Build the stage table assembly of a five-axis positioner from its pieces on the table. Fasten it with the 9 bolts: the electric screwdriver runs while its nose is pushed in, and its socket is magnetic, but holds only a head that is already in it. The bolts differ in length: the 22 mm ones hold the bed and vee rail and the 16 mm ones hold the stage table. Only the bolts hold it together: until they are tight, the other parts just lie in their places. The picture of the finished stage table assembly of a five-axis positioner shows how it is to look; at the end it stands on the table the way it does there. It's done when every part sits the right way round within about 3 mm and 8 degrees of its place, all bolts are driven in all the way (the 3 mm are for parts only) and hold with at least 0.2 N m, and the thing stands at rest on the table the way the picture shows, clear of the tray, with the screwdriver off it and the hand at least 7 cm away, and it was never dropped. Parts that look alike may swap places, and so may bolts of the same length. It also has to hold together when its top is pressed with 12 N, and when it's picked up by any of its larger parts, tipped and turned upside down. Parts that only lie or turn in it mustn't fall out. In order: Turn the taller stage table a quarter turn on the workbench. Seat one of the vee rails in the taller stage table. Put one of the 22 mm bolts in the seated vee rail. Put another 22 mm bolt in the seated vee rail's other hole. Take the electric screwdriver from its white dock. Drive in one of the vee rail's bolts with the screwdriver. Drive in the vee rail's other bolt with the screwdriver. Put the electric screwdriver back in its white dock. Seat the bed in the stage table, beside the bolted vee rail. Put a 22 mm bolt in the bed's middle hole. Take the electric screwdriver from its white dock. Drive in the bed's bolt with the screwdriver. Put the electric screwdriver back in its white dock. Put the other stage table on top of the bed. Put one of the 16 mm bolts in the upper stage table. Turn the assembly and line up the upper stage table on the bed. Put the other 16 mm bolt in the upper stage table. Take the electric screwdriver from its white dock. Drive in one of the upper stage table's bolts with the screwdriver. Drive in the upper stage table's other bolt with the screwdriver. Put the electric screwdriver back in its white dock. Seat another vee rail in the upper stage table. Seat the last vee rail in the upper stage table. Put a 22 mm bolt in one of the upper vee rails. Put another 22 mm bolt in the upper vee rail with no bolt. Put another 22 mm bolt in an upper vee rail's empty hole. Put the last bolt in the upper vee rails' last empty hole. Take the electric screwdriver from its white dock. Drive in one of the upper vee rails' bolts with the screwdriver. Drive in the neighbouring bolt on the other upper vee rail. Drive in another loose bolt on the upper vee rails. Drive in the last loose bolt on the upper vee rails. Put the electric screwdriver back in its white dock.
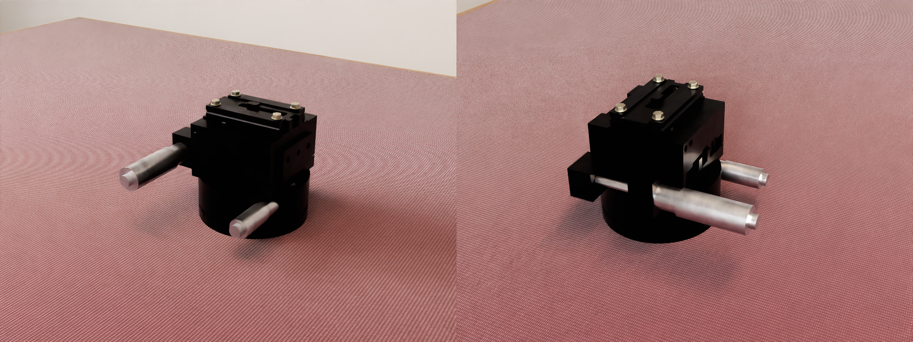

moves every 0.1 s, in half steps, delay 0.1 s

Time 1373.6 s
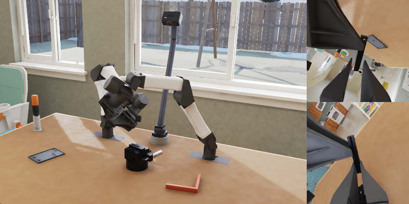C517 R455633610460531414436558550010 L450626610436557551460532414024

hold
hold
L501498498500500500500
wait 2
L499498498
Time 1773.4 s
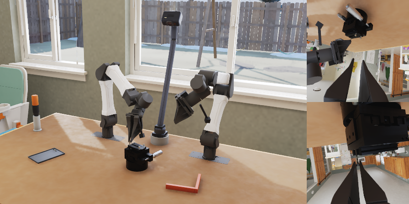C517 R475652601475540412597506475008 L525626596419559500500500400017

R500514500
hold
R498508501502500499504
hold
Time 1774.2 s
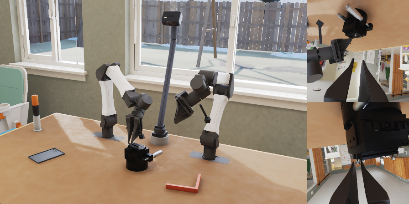C517 R475654601475541412597506475012 L525626596419559500500500400017

hold
hold
hold
hold
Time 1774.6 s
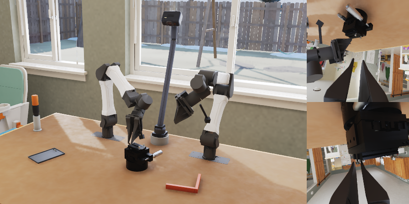C517 R475654601475541412597506475012 L525626596419559500500500400017

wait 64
R501496504
R502484508
R502470514
R505456517
R495454516499504498500
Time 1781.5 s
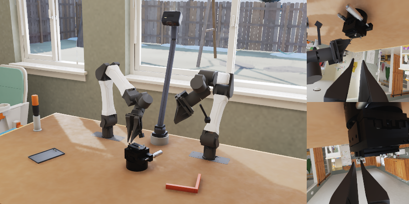C517 R475652603475542413597507475012 L525626596419559500500500400017

R476460511505510496500
R447480504512518492500
R415504495519526488500
R393522491523534485500
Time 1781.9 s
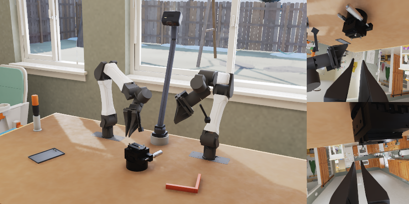C517 R470647604470546416595506469012 L525626596419559500500500400017

R385530493524536482500
R389528500523536480500
R393528505523536478500
R400528514520538477500
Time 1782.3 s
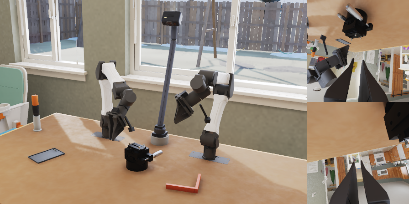C517 R451652604460561431587502451012 L525626596419559500500500400017

R406528520520538477500
R412528527520538475500
R417524529518538476500
R423522534515538474500
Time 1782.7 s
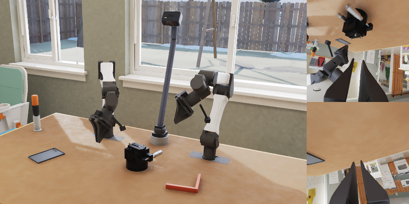C517 R435657607456573449574498433012 L525626596419559500500500400017

R428518537515538474500
R432516537515540473500
R438514536513540473500
R442514535511540474500
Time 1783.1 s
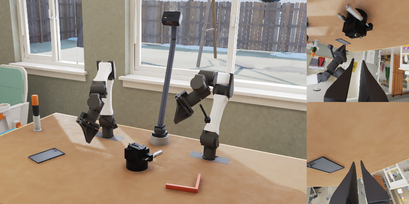C517 R423660613458584466556494417012 L525626596419559500500500400017

R443516532509538474500
R445516525508538472500
R446518521506540473500
R448518520506540473500
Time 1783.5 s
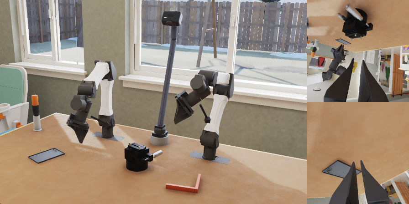C517 R413663618465591479535492407012 L525626596419559500500500400017

R448518520504540474500
R448516522504540474500
R448514522502542472500
R451512523502540472500
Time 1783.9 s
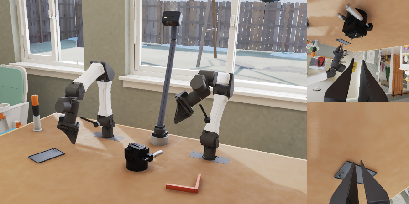C517 R404666622476596489511491401012 L525626596419559500500500400017

R451512523500540473500
R451512525500540473500
R452510527498542473500
R452510527499542475500
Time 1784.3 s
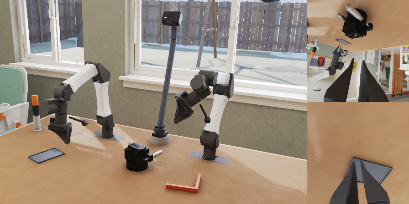C517 R396668626490599493486491401012 L525626596419559500500500400017

R452508529497542476500
R452508529496542474500
R452506529494542475500
R454506529494542475500
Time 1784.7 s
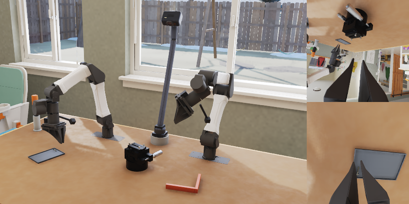C517 R388669631503600492461494408012 L525625596419559500500500400017

R455506530494542475500
R454508533492542475500
R454510535493542477500
R463518530492534481500
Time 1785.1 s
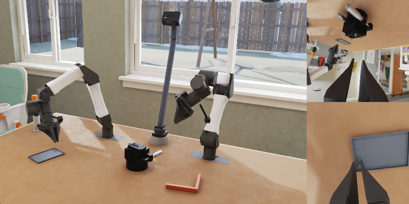C517 R380671637514598486439498421012 L525625596419559500500500400017

R477530520496522487500
R486536510498512492500
R495536506
R501526504
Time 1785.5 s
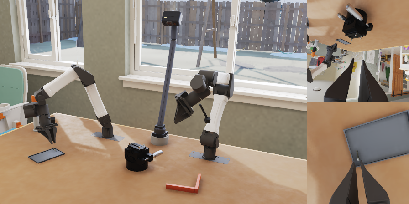C517 R376675640519596482429500429012 L525625596419559500500500400017

R501516502
hold
hold
hold
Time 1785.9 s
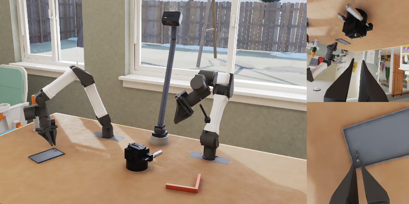C517 R376677640519596482429500429012 L525625596419559500500500400017

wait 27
R501514502
R501522502
R500526500
R499524496
R496516493498500501500
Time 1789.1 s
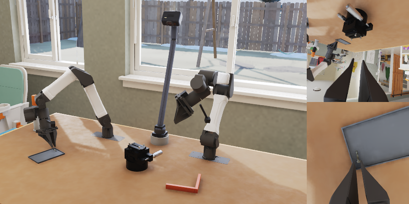C517 R376680640519596482429501429012 L525625596419559500500500400017

R495508489
R495504491499500498500
R498504492
R500508494500498500500
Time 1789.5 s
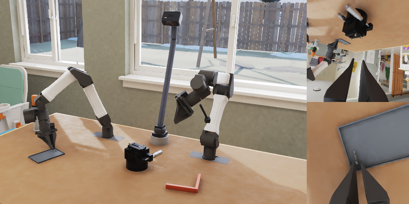C517 R375682639519596481429500429012 L525625596419559500500500400017

R503510495
R503512497
hold
hold
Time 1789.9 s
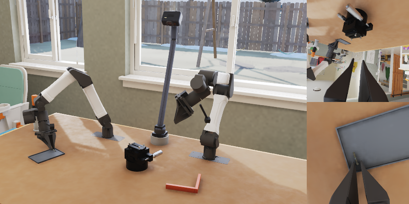C517 R375683638519596481430500429012 L525625596419559500500500400017

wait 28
R506508500499500498495
hold
R506508498
hold
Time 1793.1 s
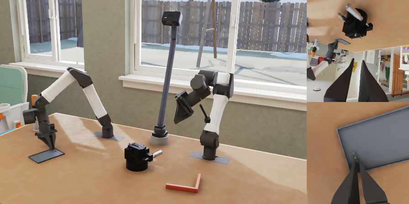C517 R375682638519596480430499429008 L525625596419559500500500400017

R501502502502498499497
R501490502502498499504
R498474501502500501500
R493464498
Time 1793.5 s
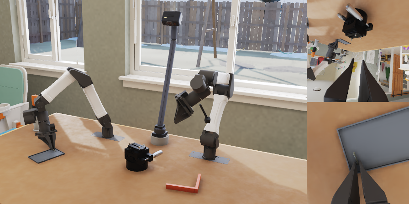C517 R376682638520596481430500428008 L525625596419559500500500400017

R493458498
R493462498
R496470499
R498480499
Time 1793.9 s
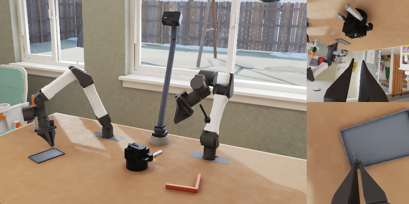C517 R375677638519596481430500429008 L525625596419559500500500400017

hold
hold
hold
hold
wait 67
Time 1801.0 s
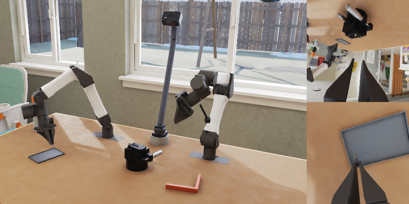C517 R375675638520596481430500429008 L525625596419559500500500400017

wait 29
R504494499501498504500
R520490496504492505500
R542484493509486508500
R562480490514480510500
R577478491517474514500
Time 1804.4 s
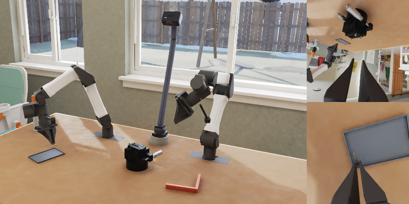C517 R377673637518597484433500426008 L525625596419559500500500400017

R586478493519468515500
R586480493520466519500
R575486485522464523500
R565492480518464526500
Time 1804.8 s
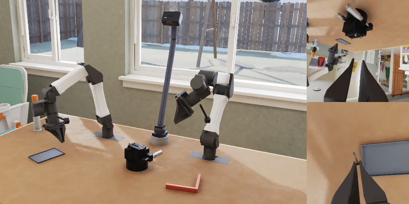C517 R391670635511599497446503416008 L525625596419559500500500400017

R555494475516464526500
R551494474514464527500
R549492470513464528500
R549490470511464528500
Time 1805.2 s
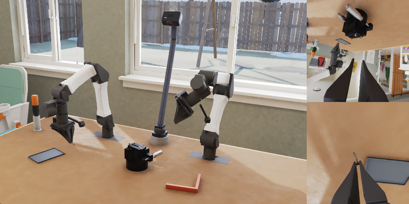C517 R401669631495600507465505407008 L525625596419559500500500400017

R551486468507464529500
R551482468506464532500
R553478467502464533500
R553476467499464532500
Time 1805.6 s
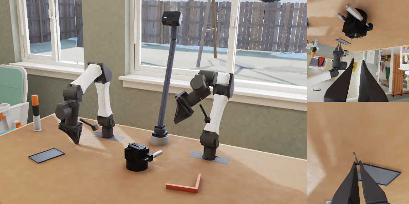C517 R409667626476597510485506401008 L525625596419559500500500400017

R555474469497464532500
R555472469495464531500
R560470469493464531500
R562466471490464530500
